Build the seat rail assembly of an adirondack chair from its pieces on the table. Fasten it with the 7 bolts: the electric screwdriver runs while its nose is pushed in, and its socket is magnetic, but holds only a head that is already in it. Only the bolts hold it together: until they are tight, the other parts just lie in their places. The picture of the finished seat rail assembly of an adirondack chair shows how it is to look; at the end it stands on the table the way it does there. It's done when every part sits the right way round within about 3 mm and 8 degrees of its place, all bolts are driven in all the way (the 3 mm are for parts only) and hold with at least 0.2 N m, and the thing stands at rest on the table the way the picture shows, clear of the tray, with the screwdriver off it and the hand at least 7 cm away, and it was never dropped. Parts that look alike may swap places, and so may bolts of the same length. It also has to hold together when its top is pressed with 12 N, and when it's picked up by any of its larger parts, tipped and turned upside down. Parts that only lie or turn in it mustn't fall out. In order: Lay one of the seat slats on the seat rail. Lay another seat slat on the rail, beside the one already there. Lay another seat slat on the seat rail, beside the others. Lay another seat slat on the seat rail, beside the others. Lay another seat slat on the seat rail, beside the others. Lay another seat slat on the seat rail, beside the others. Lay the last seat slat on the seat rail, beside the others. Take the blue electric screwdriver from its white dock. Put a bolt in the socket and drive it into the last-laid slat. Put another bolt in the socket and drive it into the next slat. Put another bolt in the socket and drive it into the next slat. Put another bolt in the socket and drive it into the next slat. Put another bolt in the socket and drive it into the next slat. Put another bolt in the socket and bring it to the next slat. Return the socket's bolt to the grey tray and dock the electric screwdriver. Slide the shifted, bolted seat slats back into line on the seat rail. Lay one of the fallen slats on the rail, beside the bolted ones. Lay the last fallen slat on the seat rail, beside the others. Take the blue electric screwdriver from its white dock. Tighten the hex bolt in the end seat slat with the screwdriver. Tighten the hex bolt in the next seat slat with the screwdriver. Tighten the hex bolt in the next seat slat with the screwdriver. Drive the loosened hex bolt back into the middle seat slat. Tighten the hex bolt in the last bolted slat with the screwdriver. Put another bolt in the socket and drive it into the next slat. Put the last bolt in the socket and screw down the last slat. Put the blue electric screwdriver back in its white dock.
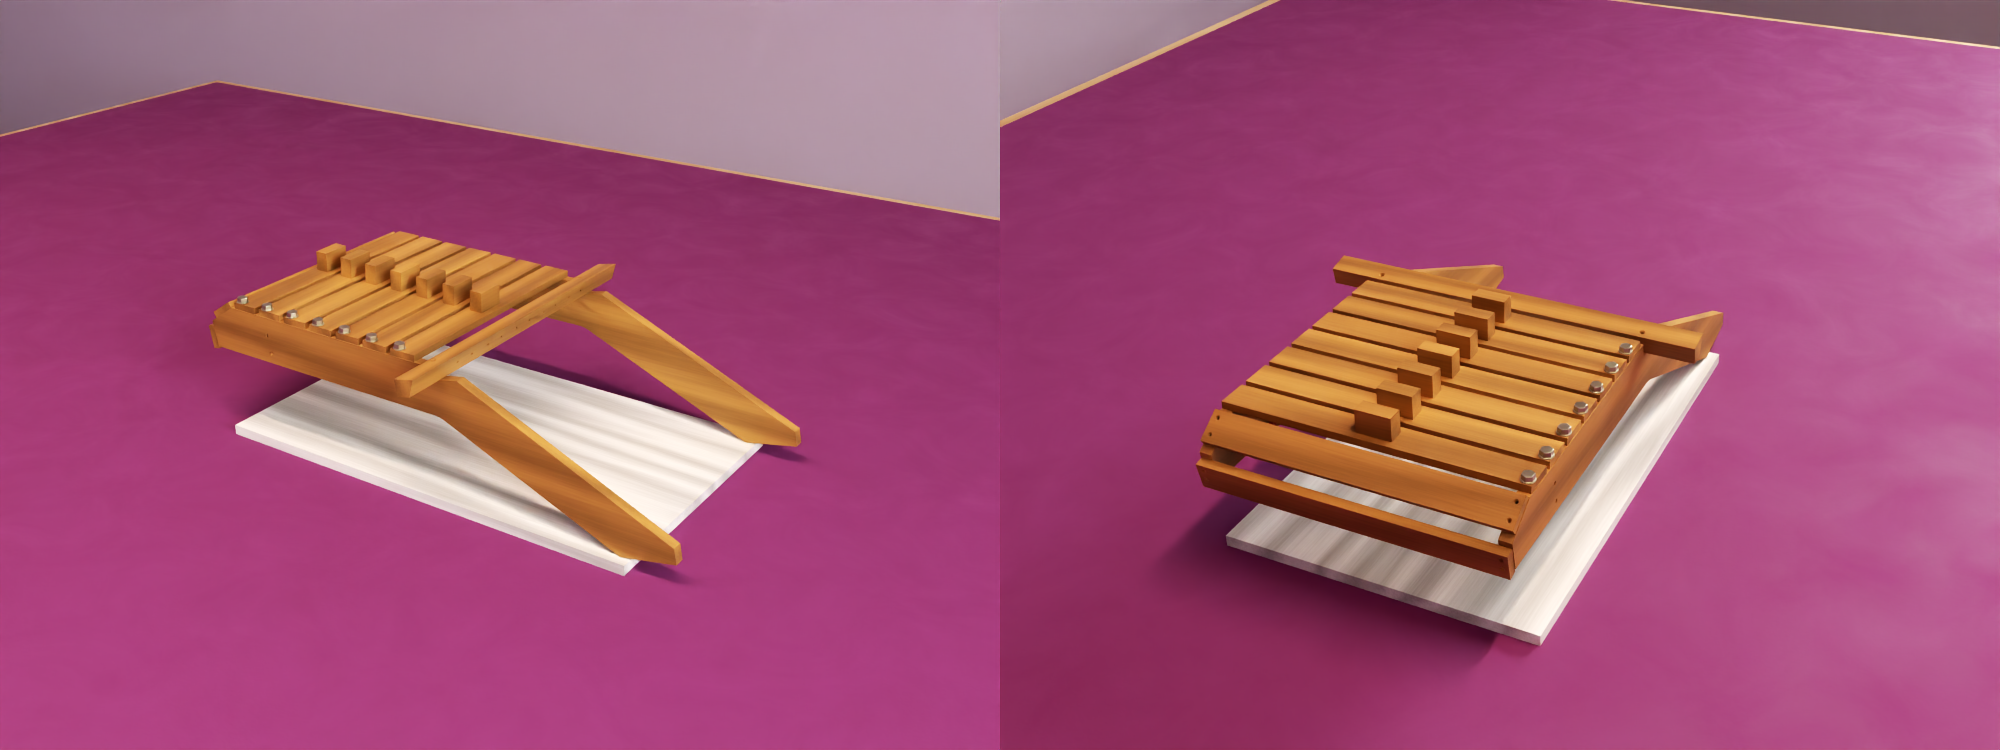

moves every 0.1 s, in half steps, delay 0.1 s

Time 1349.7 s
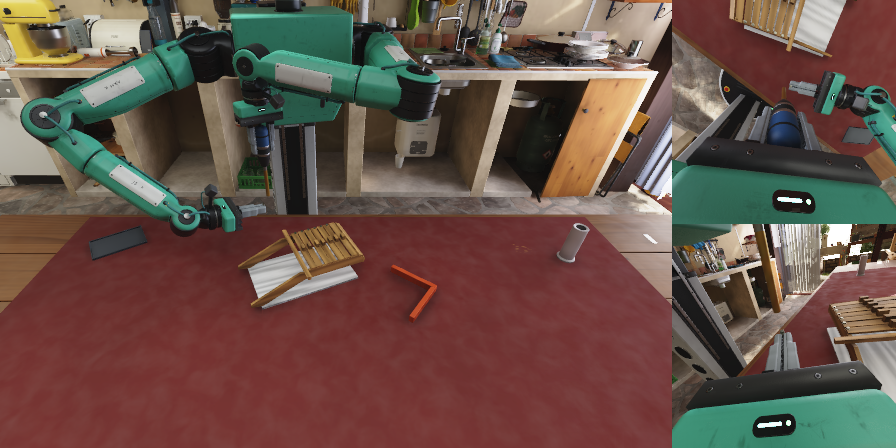C537 R449644465584515551552500415001e332577456 L452600468499600500414500448036e543556449

hold
hold
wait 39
Re495512509
Re490524520
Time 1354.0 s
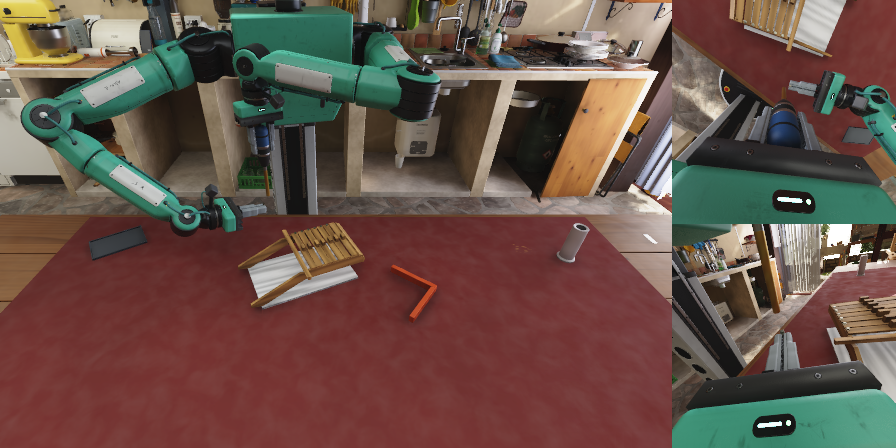C537 R449644465584515551552500415001e332578457 L452600468499600500414499448036e543556449

Re489530528
Re490528529
Re492528530
Re492530530
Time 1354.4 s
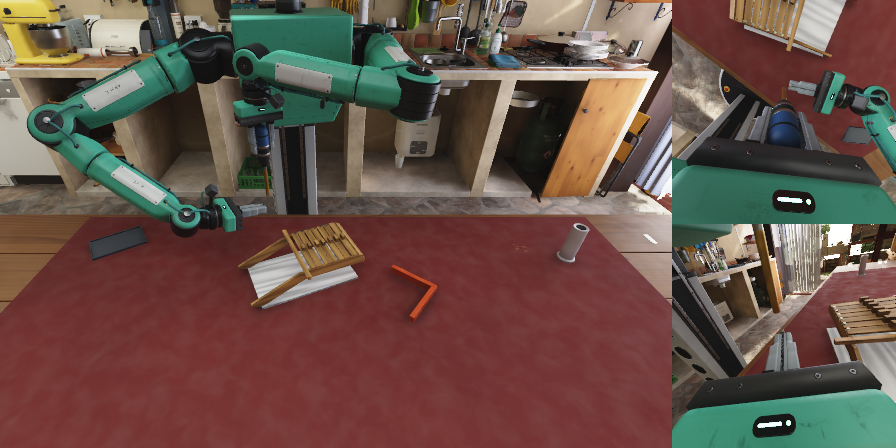C537 R449644465584515552552500415001e330584463 L452600468499600500414500448036e543556449

Re494530529
Re494532529
Re495532531
Re498532532
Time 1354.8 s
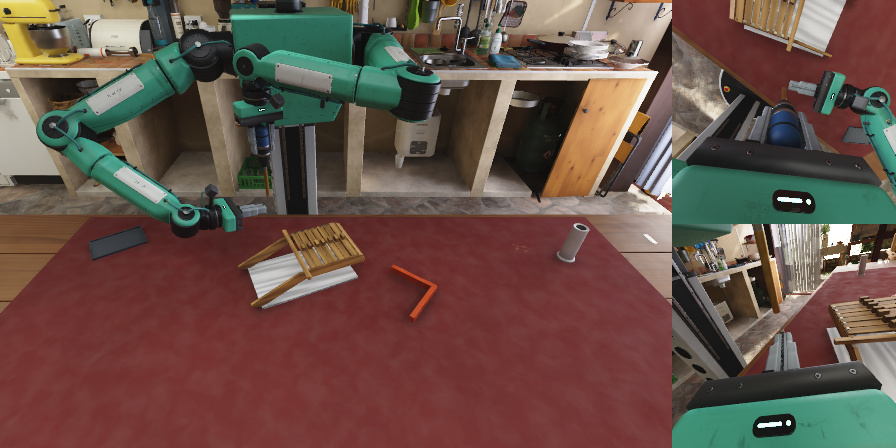C537 R449644465584515551552500415001e328590470 L452600468499600501414500448036e543557449

Re500532533
Re500534533
Re503536534
Re504538536
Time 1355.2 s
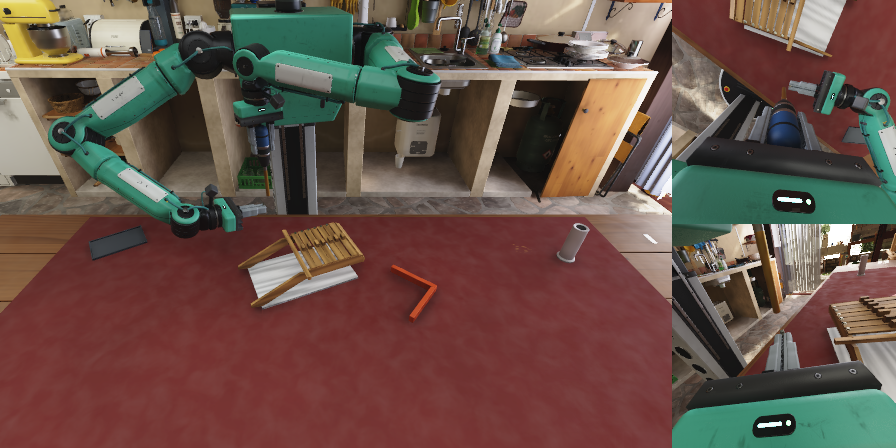C537 R449644465584515551552500415001e328597477 L452600468499600500414500448036e543556449

Re505540538
Re508542539
Re511538537
hold
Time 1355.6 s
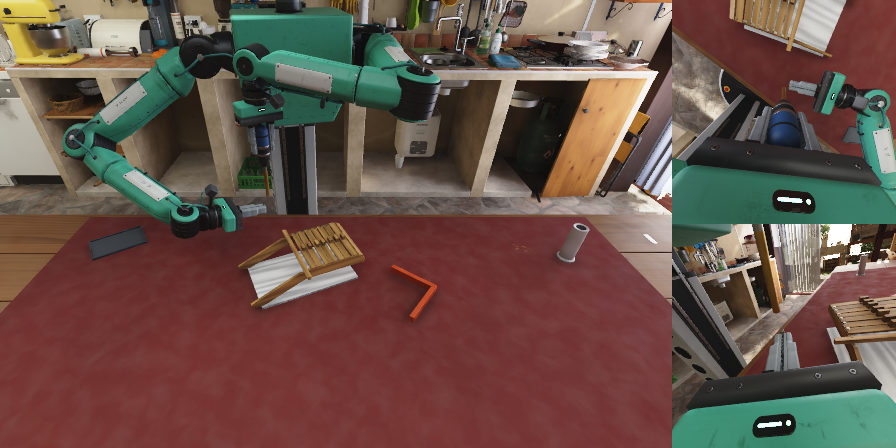C537 R449644465584515551552500415001e329605485 L452600468499600500414499448036e543556449

hold
hold
hold
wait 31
L497502499
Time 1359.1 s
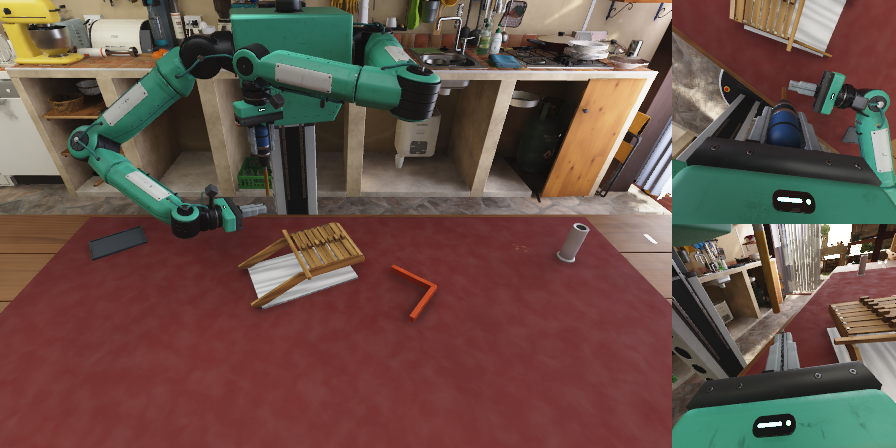C537 R449644465584515551552500415001e329606486 L452600468499600500414500448036e543556449

L491508495
L486514494
L485514492
L488512494
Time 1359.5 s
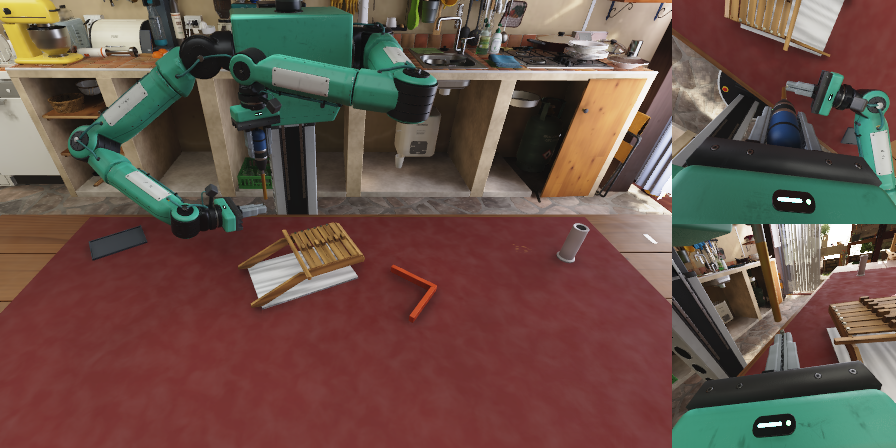C537 R449644465584515551552500415001e329605486 L449603466499600501415500448036e540558449

L495510498
L500508500
L503508501
L503506501
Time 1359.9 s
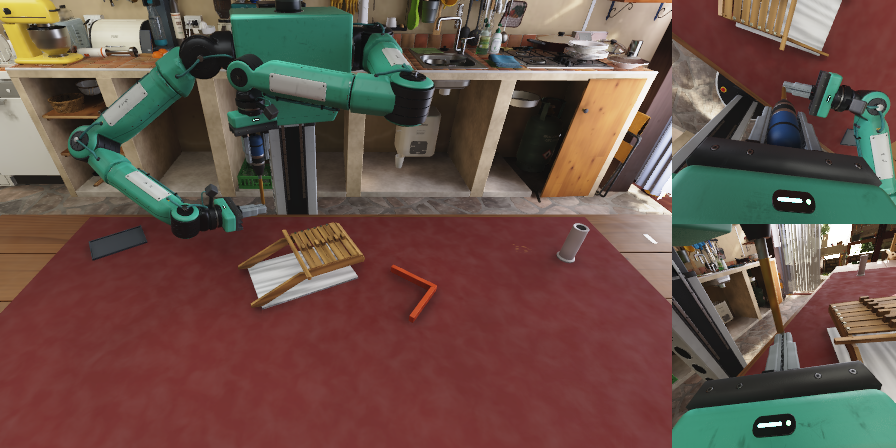C537 R449644465584516551552500415001e329605486 L448606465499600501414499448036e540559449

L503508501
L503508501
L503508501
L504508503
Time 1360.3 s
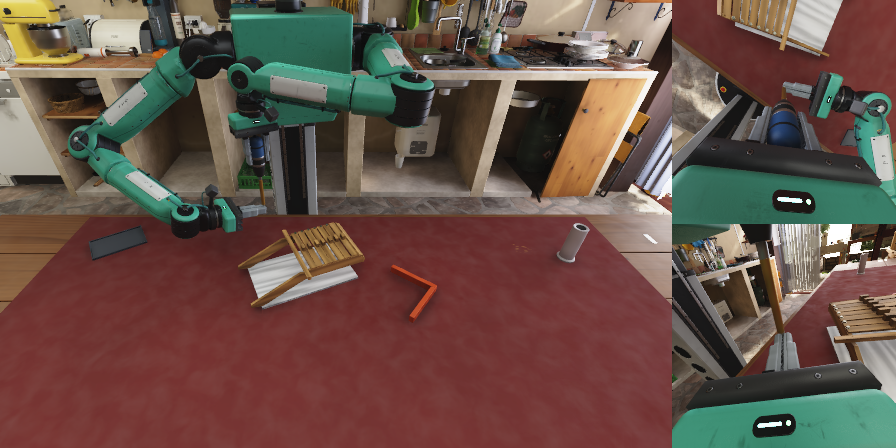C537 R449645465584516551552500415001e329605486 L449607465499600501414500448036e540560449

L504508503
L502506504
L502504504
L502500504
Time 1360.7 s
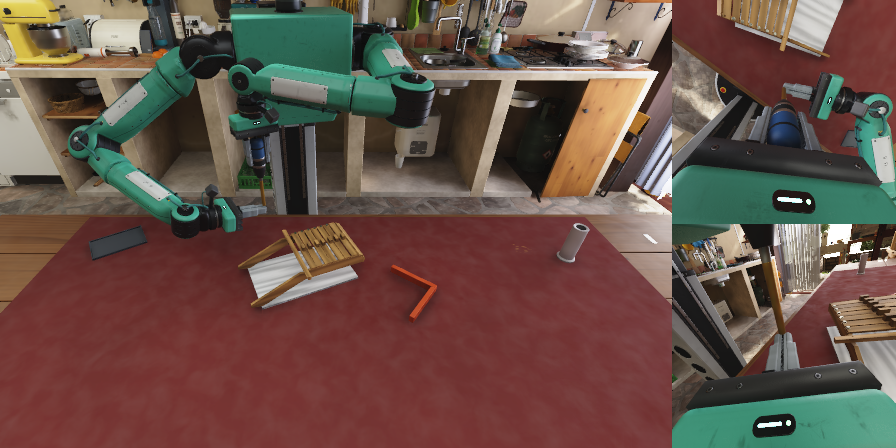C537 R449644465584516551552500415001e329605486 L449607465499600500415500448036e540560449

L502498504
L502498504
hold
hold
hold
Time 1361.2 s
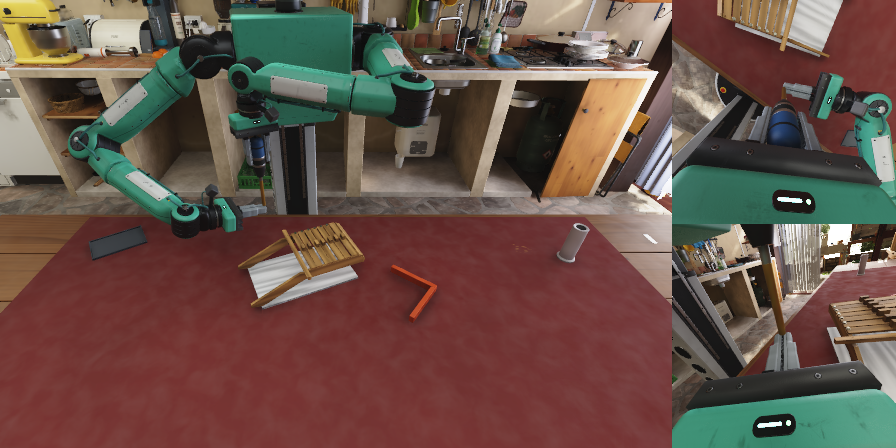C537 R449644465584516551552500415001e329605486 L449607465499600500414499448036e540560449

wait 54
R501496502500500500514
R501496502500500500510
hold
L502496504
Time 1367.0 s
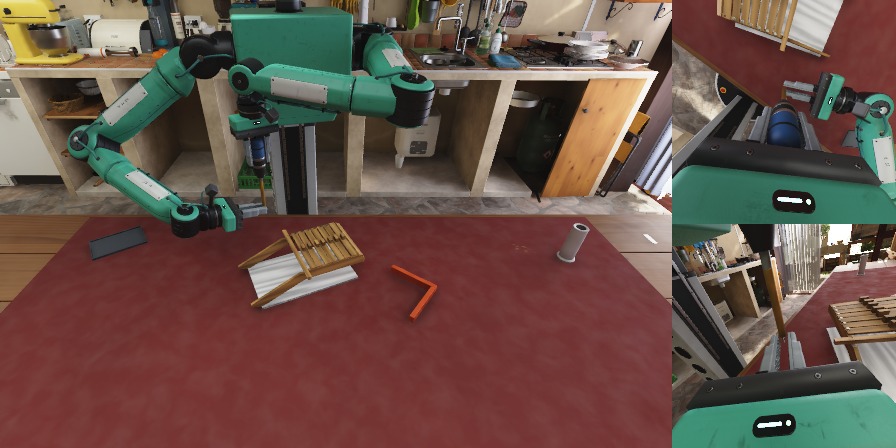C537 R449644465584516551552500415011e329605486 L449607465499600500414500448036e540560449

hold
L502494504
L501494502
R499500503 L501492502
R496500502 L503492501
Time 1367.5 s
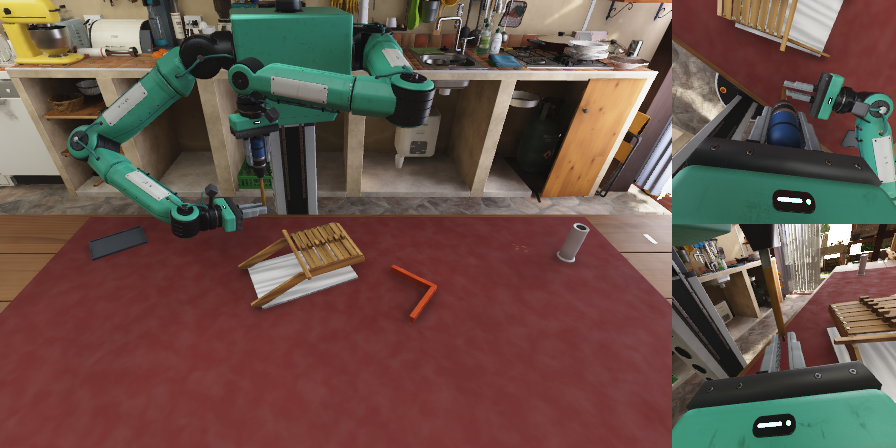C537 R449644465584516551552500415011e329605486 L449607465499600501414500448036e540560449

R495498498 L504490503
R493498495 L504488505
R490496494 L505484506
R492496493 L507480505
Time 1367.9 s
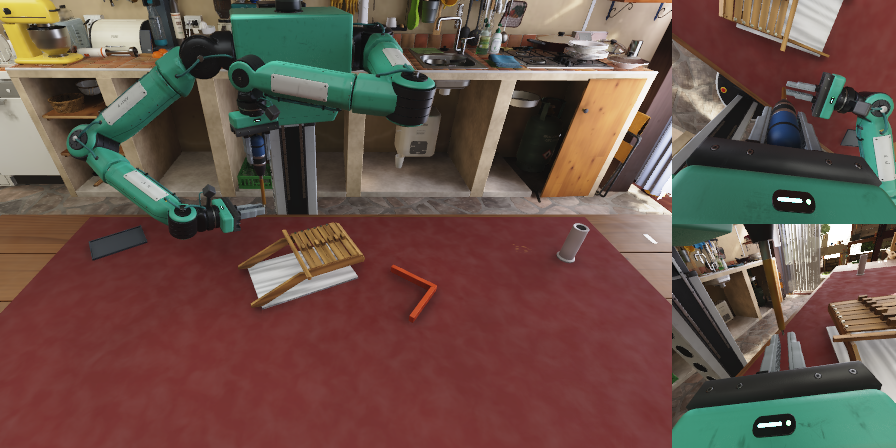C537 R447644464584516551552500415011e329604486 L449605465499600500414499448036e541559449

R502494490499500503500 L513478505
R518492487496500506500 L526478503
R542490482494502512500 L543482502
R565490478493504517518 L561486497
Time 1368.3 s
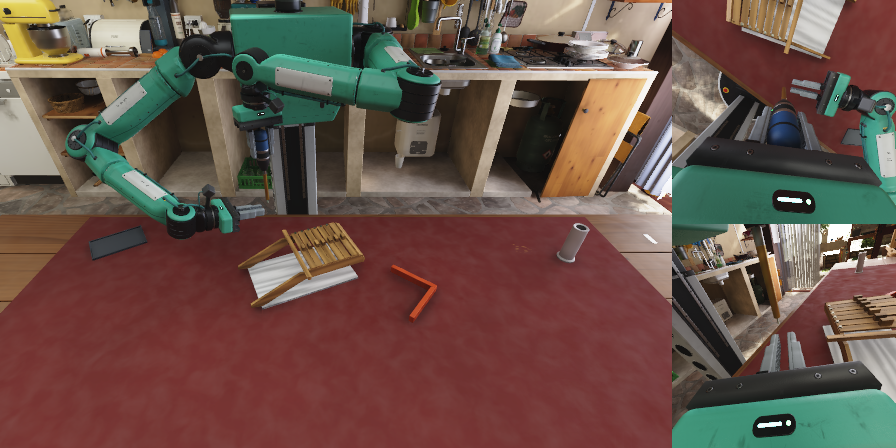C537 R450643461584520551552501414011e330605483 L454601465499600500414499448036e546557449

R581492474490504520500 L577492494
R589492473486504522500 L587496491
R598490473487504524500 L593500491
R601490474487506524500 L593500491
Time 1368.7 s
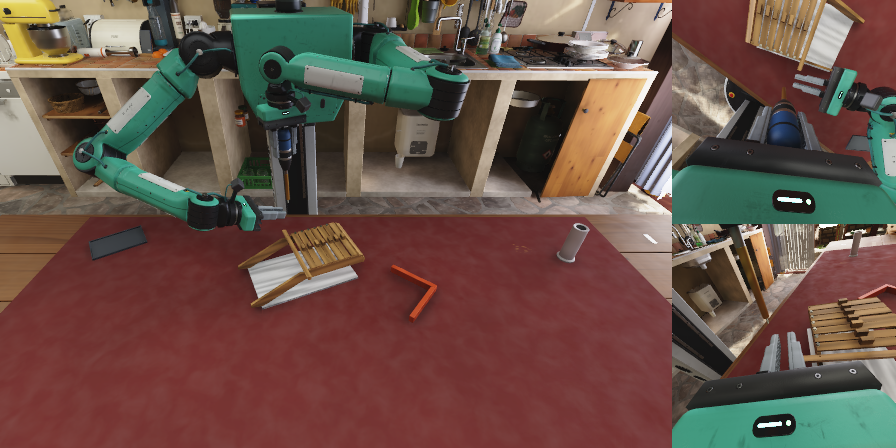C537 R469641455580537546549502413011e342611470 L472601463499600500414499448036e564557454

R604492472487506524500 L593502491
R603494470487506524500 L590504492
R602496468487508524500 L581508492
R596500469486508522500 L568512494
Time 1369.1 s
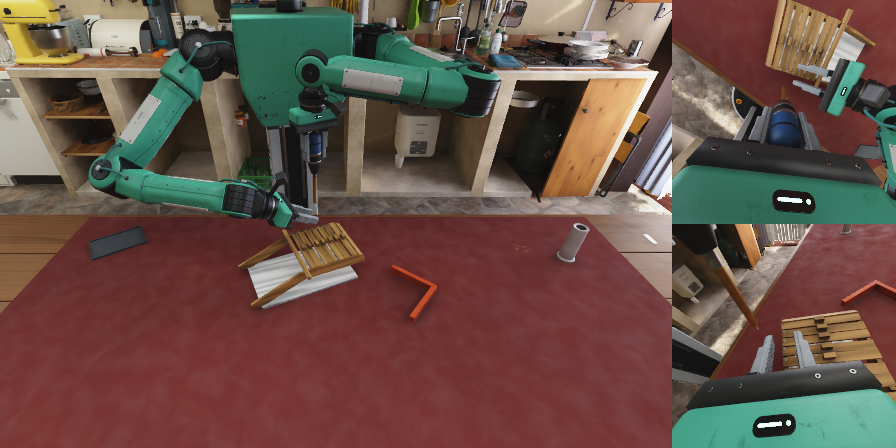C537 R491641448574555539545502411029e361614454 L490602460499600500414499448036e583559464

R585504474487506519500 L549520496
R568510480490504516500 L528524498
R548518484493504512500 L510526502
R528528489495504507500 L502522504
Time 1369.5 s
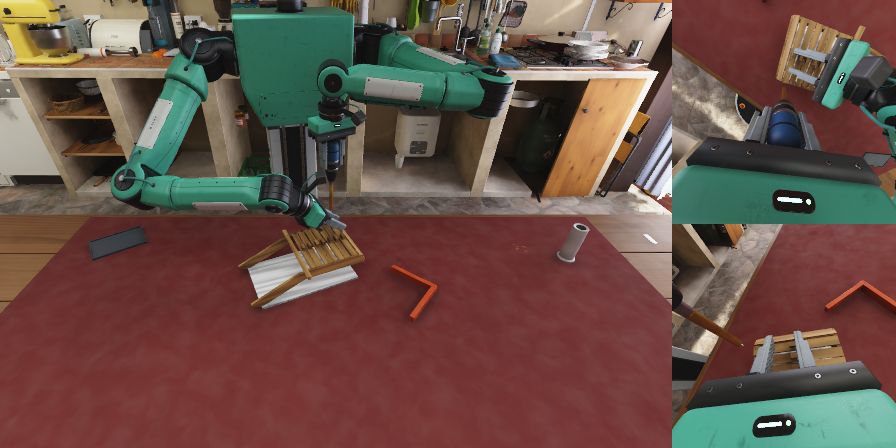C537 R506643443568566532542501409029e378615445 L498608459499600500414499448036e590562469

R510532497 L499512503
R501530502 L499504503
R496520502 L499500503
R498512501 L499500503
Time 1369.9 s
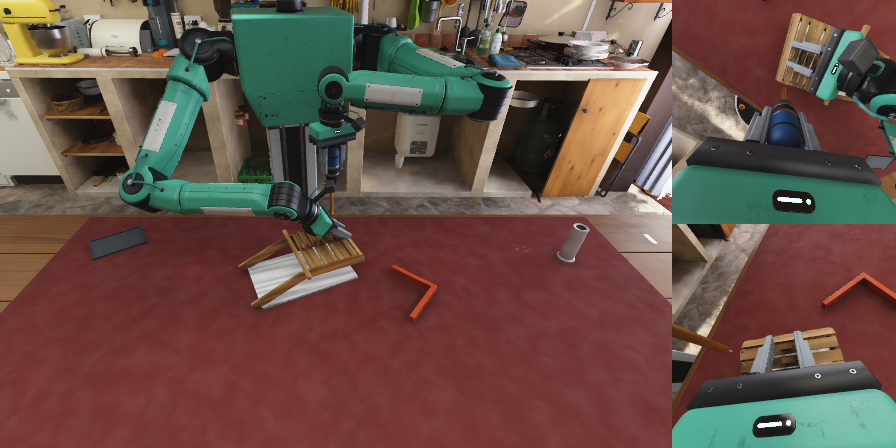C537 R507649442567567531541500409029e380617446 L498610460499600500414499448036e590563469

R498508501 L499500503
R498504501
hold
hold
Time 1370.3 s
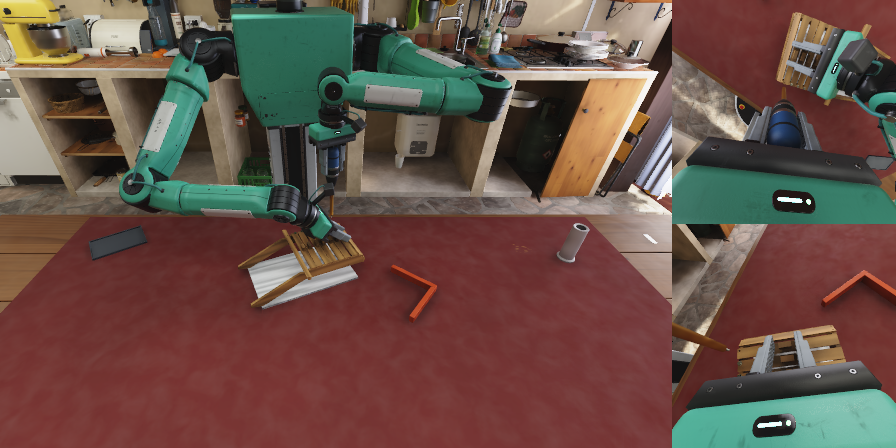C537 R507650442568567531541500409029e379617446 L498611460499600500414499448036e590564469

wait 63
L501498502
L502500499
L504504498
L505504496
L505504496
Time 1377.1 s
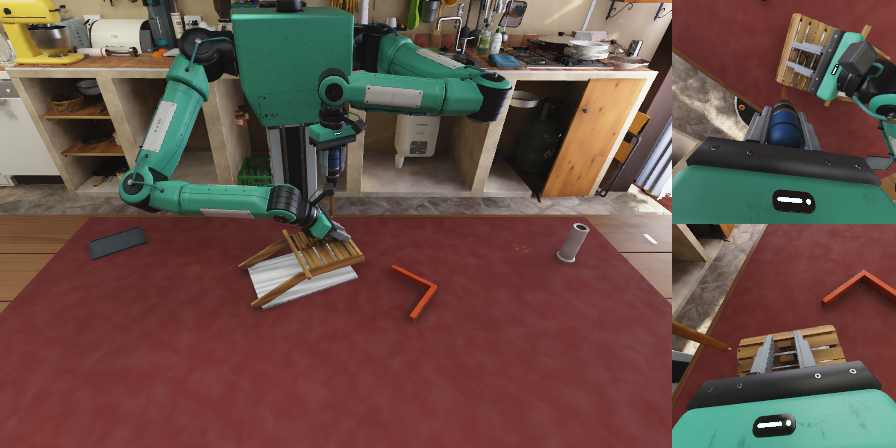C537 R507650442568567531541500409029e379617446 L498612459499600500414499448036e590564470

L503504496
L502506499
L502506499
L501504502
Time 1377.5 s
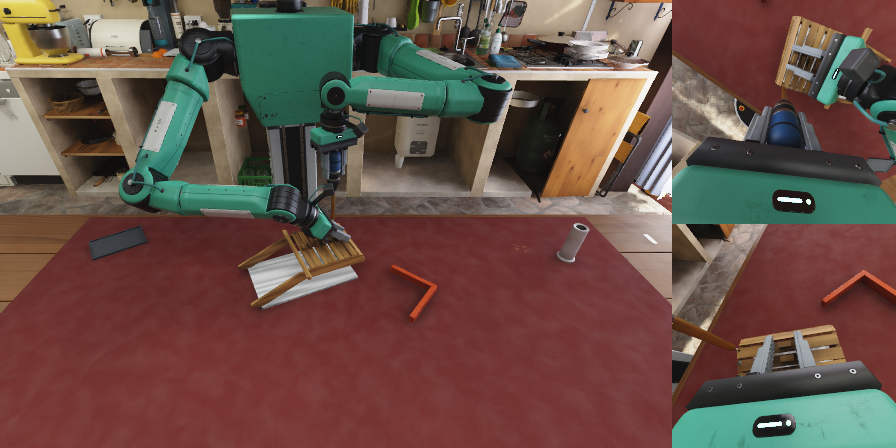C537 R507650442568567531541500409029e379617446 L499613458499600500414499448036e591565470

L499502503
L499502503
L500502500
hold
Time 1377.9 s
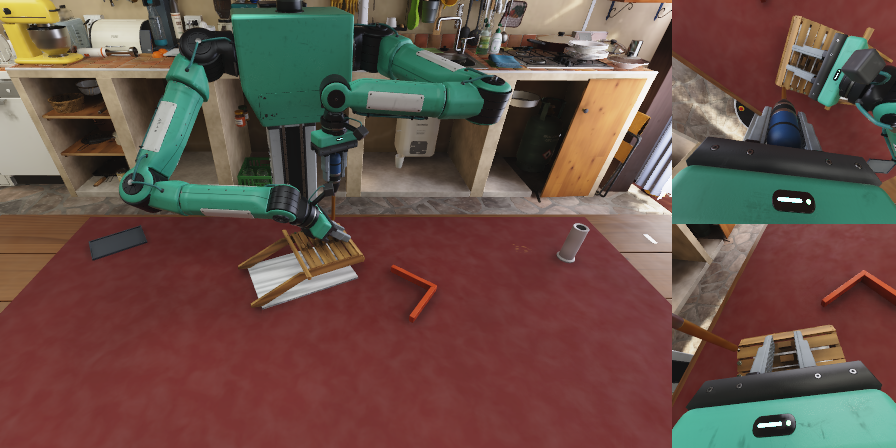C537 R507650442568567531541500409029e379617446 L499615458499600500414499448036e591566471

L500500500
hold
L499502503
L499502503
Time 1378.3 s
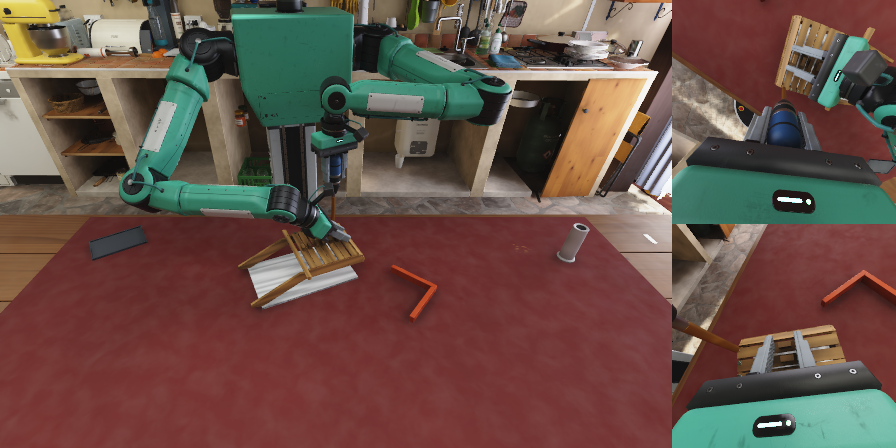C537 R507650442568567531541500409029e379617446 L499615458499600501414499448036e591566471

L501504502
L501502502
R501498502500500500500 L501496502
hold
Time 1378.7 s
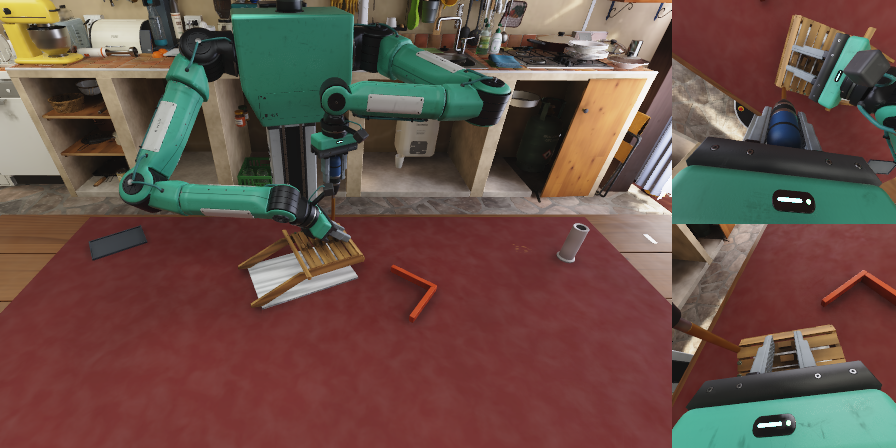C537 R507650442568567531541500409029e379617446 L499616458499600500414499448036e591567471

hold
hold
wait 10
R498498501 L499494503
hold
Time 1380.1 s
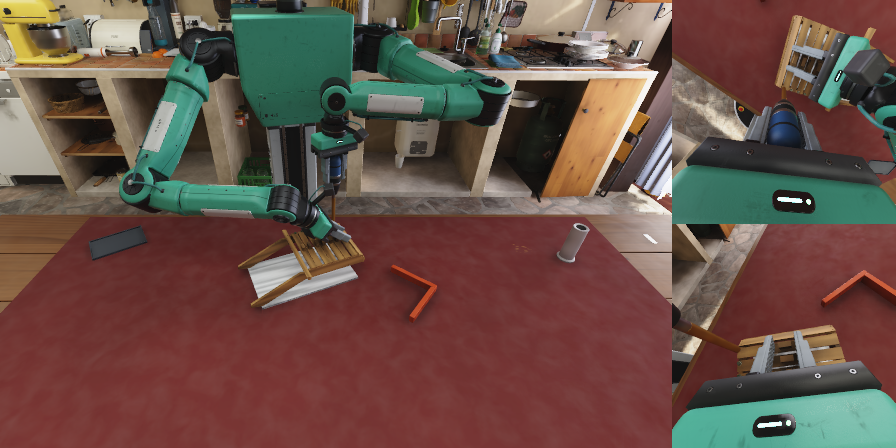C537 R507650442568567531541500409029e379617446 L499616458499600500414499448036e591566471

R497498504 L498494501
hold
hold
L501496502
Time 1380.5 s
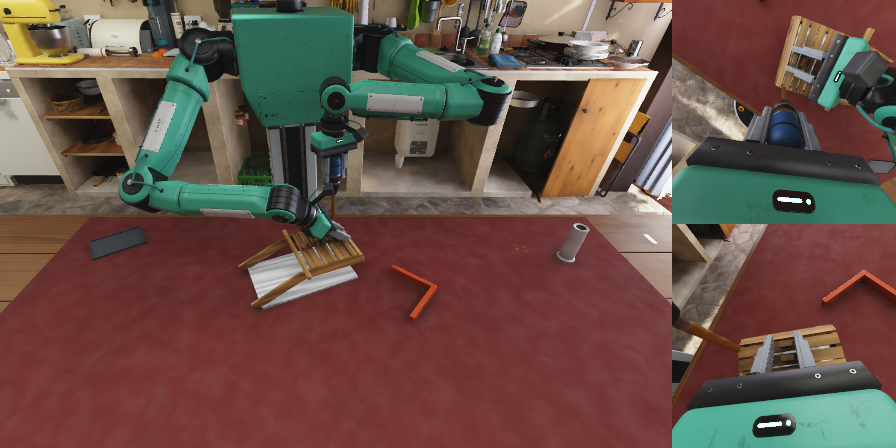C537 R507650442568567531541500409029e379617446 L499615458499600500414499448036e591566470

R500500500
R500502500 L500496504
R501504502 L500498504
R499506503
R499506503
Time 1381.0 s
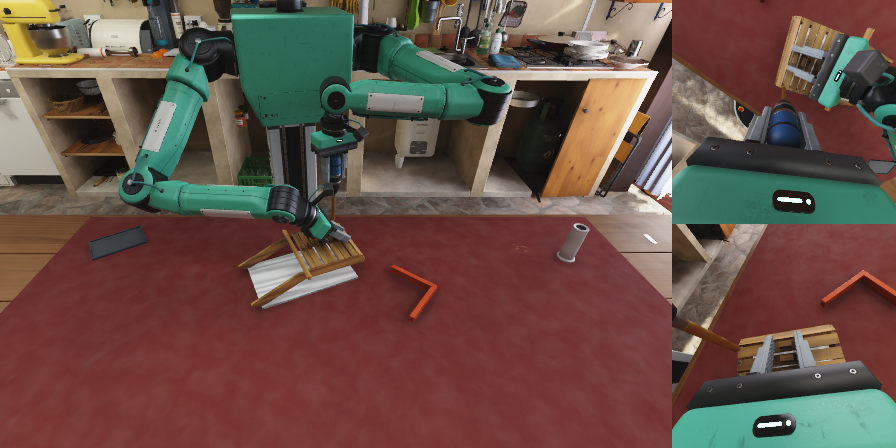C537 R507650442568566531541500409029e379617446 L499615458499600500414499448036e591566471

R499506503
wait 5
L499498503
L499500503
L499502503
L501502502
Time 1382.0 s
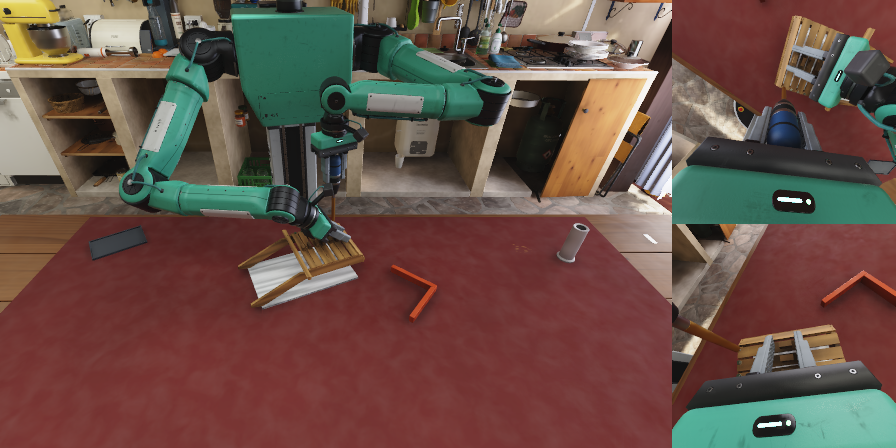C537 R507650442568566531541500409029e379617446 L499616458499600500414499448036e591567471

L501502502
R501498502500500500500 L499496503
hold
hold
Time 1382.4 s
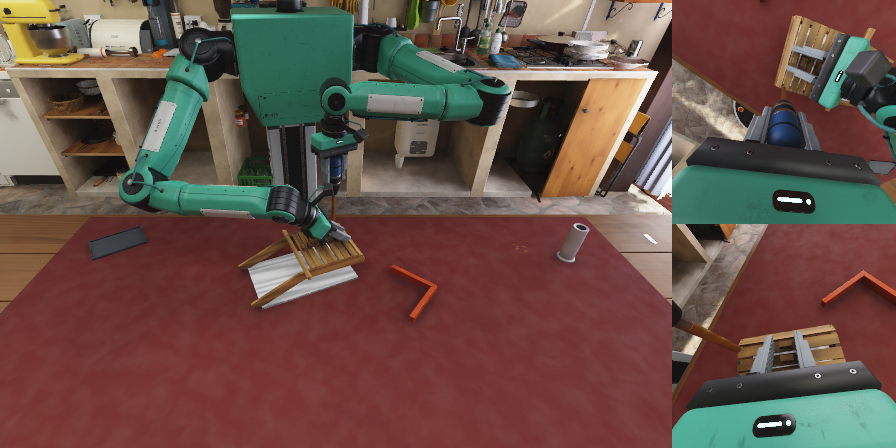C537 R507650442568566531541500409029e379617446 L499616458499600500414499448036e591567471

hold
hold
hold
hold
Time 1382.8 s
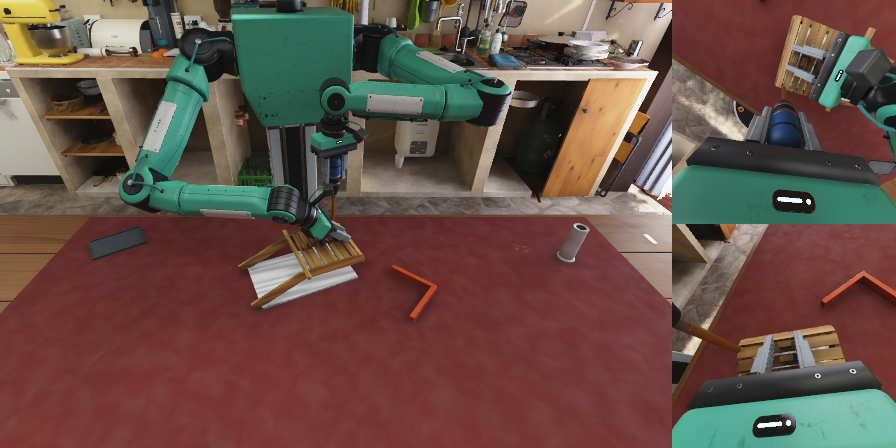C537 R507650442568566531541500409029e379617446 L499616458499600500414499448036e591567471

L501498502
hold
hold
hold
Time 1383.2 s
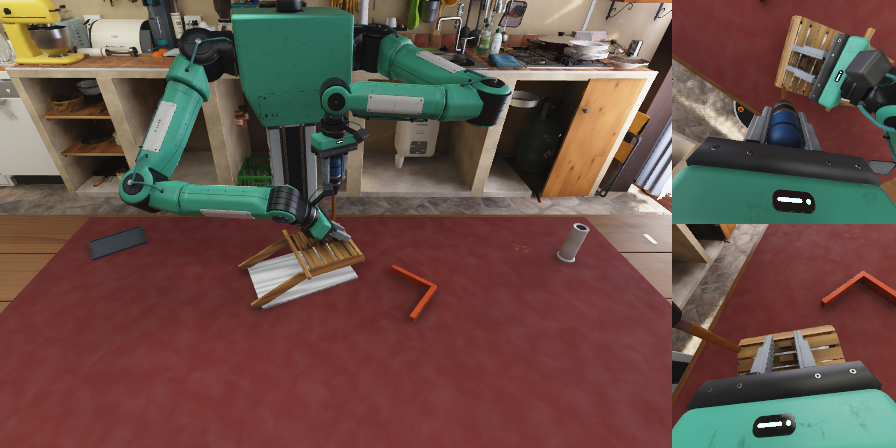C537 R507650442568566531541500409029e379617446 L499616458499600500414499448036e591567471

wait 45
R499500503
R496502502
R496504502 L499500503
R498506501499500503500
R499506503 L499502503
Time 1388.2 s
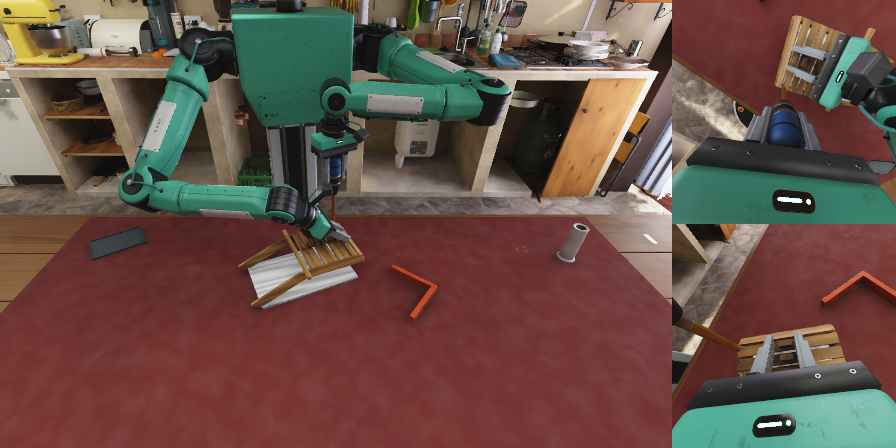C537 R507650442568566531541500409029e379617446 L499616458499600500414499448036e591567471

L501506502
L501508502
L501510502
L501510502
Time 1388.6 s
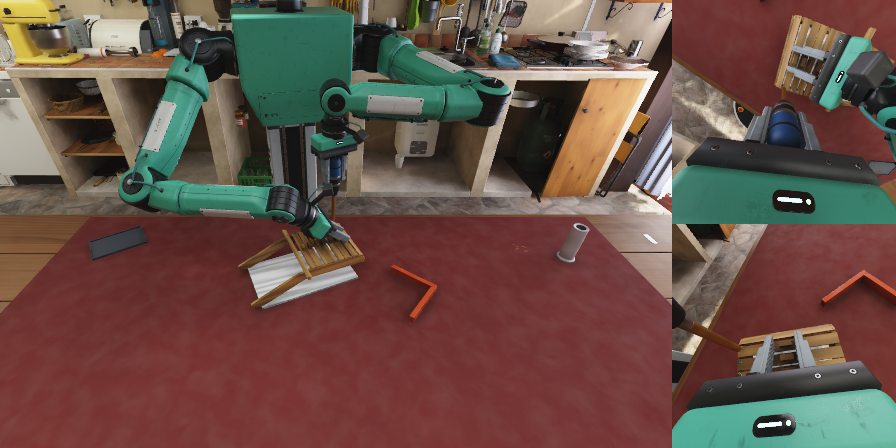C537 R507650442568567531541500409029e379617446 L499617458499600500414499448036e591567471

hold
L502508504
L502510504
hold
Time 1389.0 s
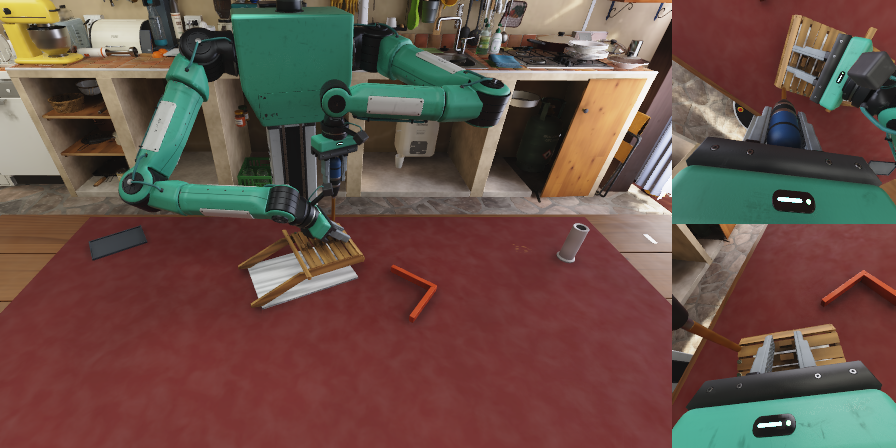C537 R507650442568567531541500409029e379617446 L499617458499600500414499448036e591568471

R499506503501498502470
L500510500
R499506503 L500510500502500499500
hold
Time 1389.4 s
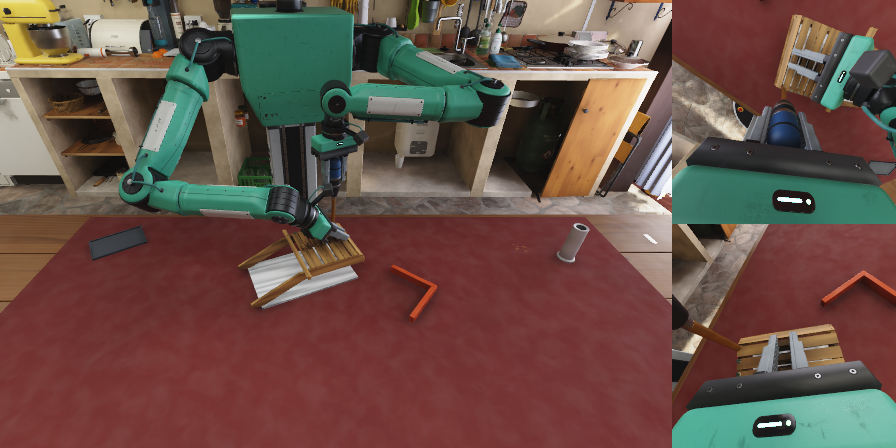C537 R507650441568567531542500409016e379617446 L499617458499600500414499448036e591568471

hold
hold
hold
R500508504
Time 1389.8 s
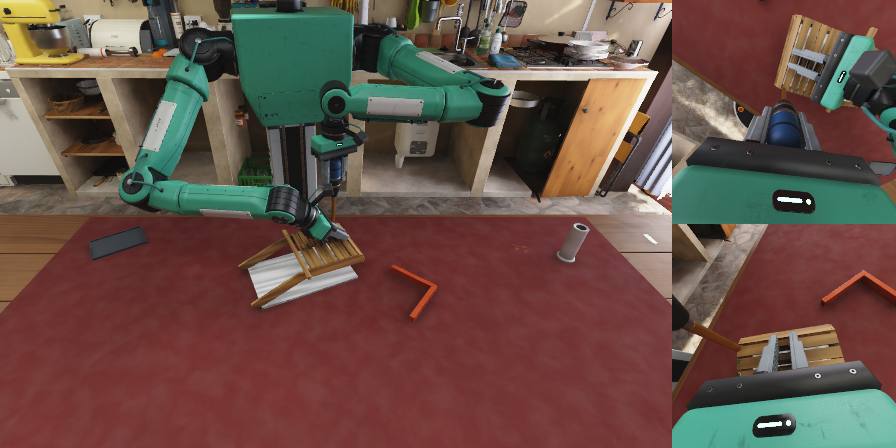C537 R507650441568567531542500409016e379617446 L499618458499600500414499448036e591568471

L500510504
R500510504
R501512506 L501510502
R501514506
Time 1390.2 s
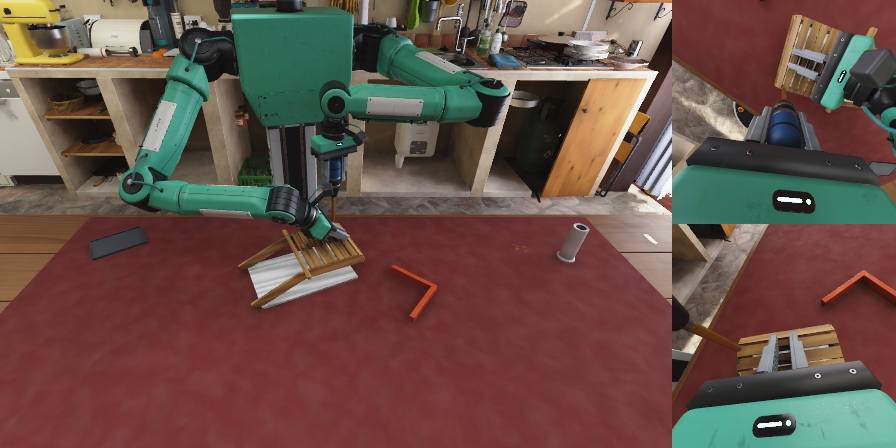C537 R507650441568566531542500409016e379617446 L499618458499600500414499448036e591568471

hold
L501510502
hold
hold
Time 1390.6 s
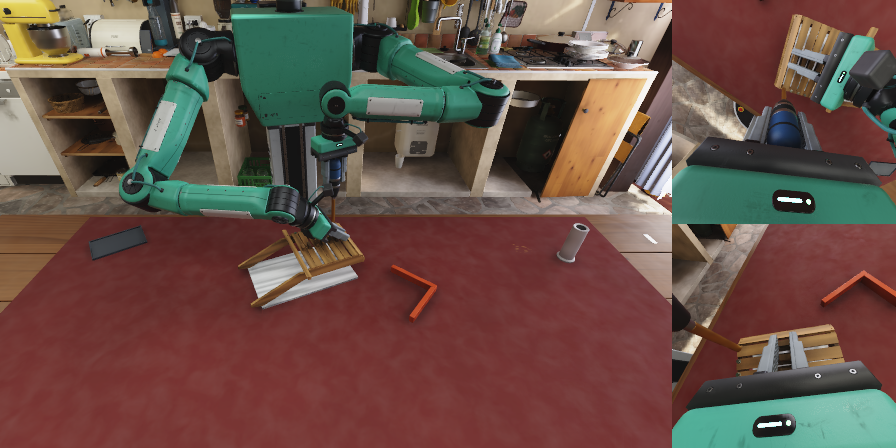C537 R507650442568566531542500409016e379617446 L499618458499600500414500448036e591568471

L501510502
hold
hold
hold
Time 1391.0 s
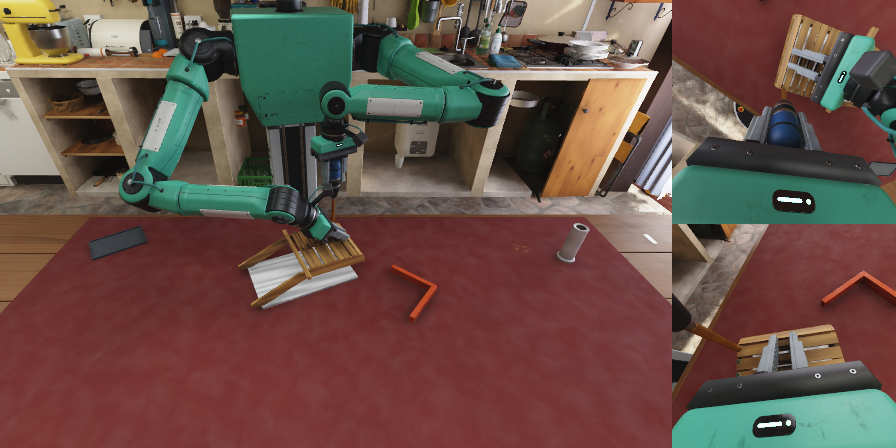C537 R507650442568566531542500409016e379617446 L499618458499600500414500448036e591568471

hold
hold
hold
hold
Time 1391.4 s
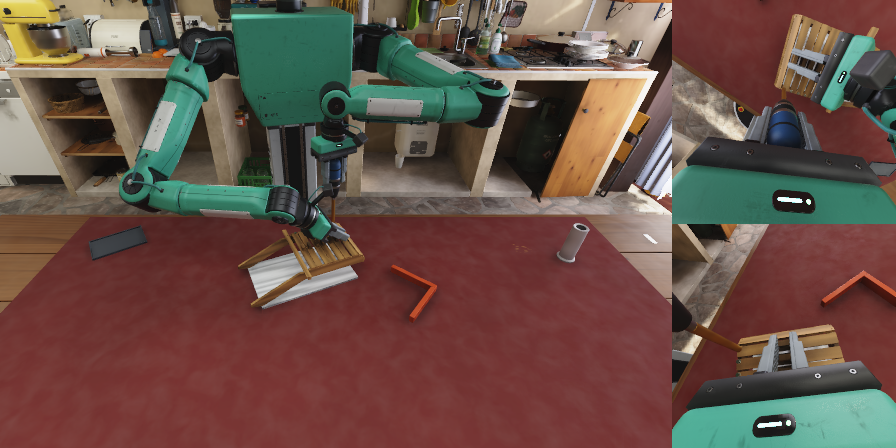C537 R507650442568566531542500409016e379617446 L499618458499600501414500448036e591568471

hold
L501508502
hold
hold
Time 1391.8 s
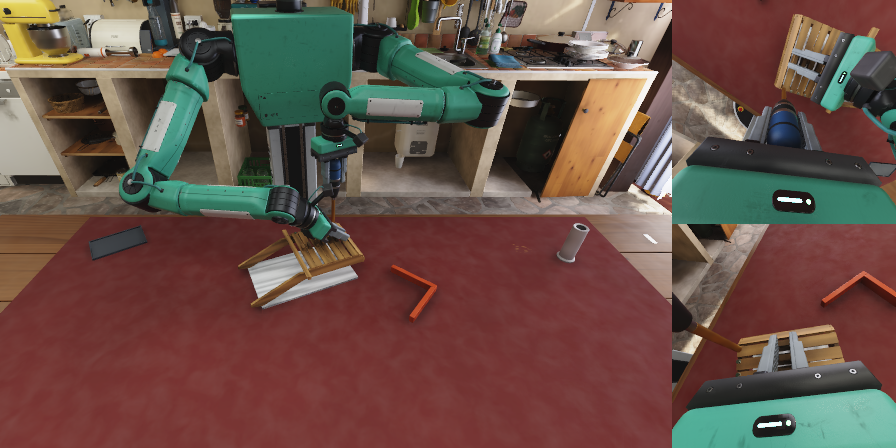C537 R507650442568566531542500409016e379617446 L499618458499600501415500448036e591568471

hold
hold
hold
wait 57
R500514504499500503515
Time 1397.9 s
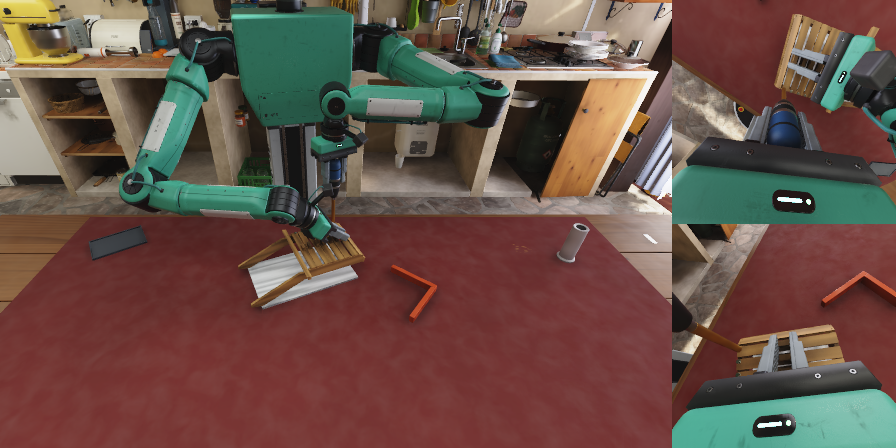C537 R507650442568566531542500409016e379617446 L499618458499600501414500448036e591568471

R500514504499500503513
L502506504
L502502504
L504498503
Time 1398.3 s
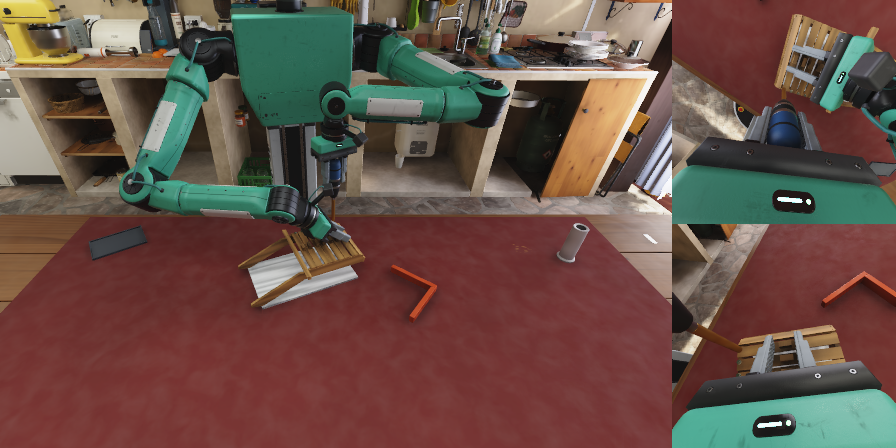C537 R507650442568566531542500409029e379617446 L499618458499600500414499448036e591568471

L503494501
L503492501
L501488502
L502480504
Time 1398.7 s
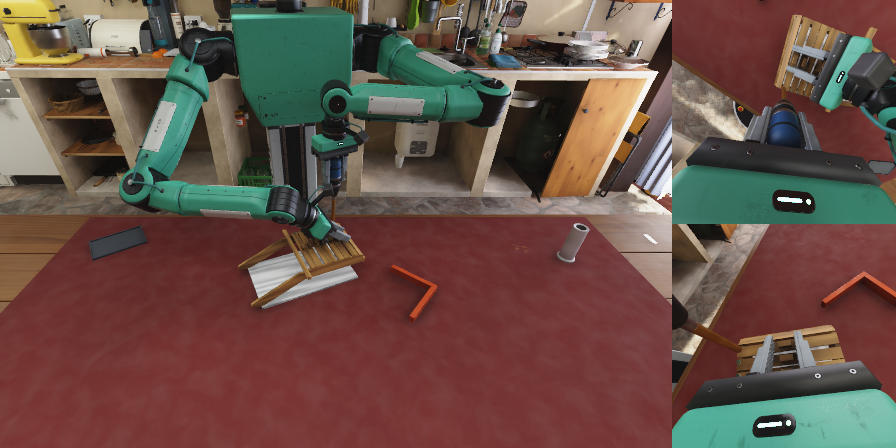C537 R507650442568566531542500409029e379617446 L499617458498600501414499448036e591568471

R499512503 L500474504
R499510503 L497474504
R499504503 L497472499
R499496503 L499472498
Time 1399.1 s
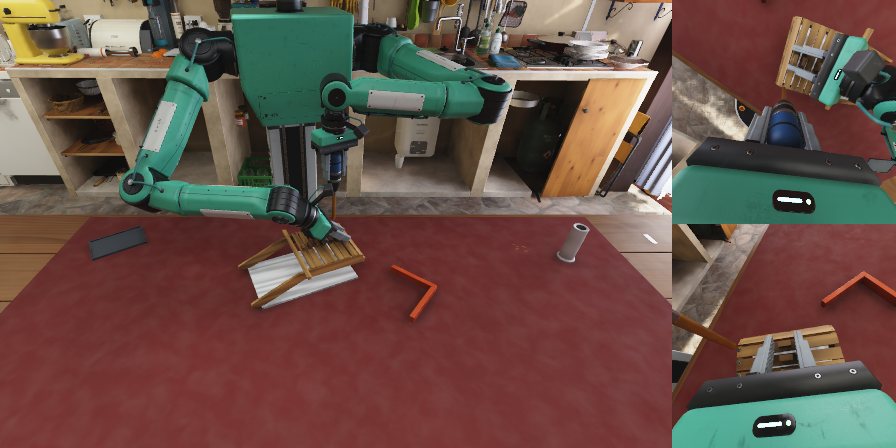C537 R507650442568566531542500409029e379617446 L499612458499600500414500448036e591564470

R498482501 L500478500
R496468500 L500486504
R482458495 L500490504
R467456487 L499492503
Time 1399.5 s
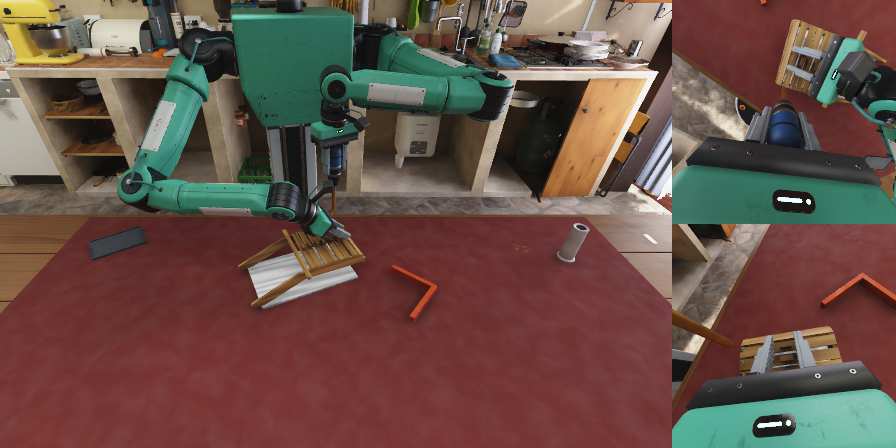C537 R506646441567567531542500409029e378614445 L499609458499600501414500448036e591563470

R452464479 L496494502
R438474472 L496496502
R433486472500498500500
R439494474
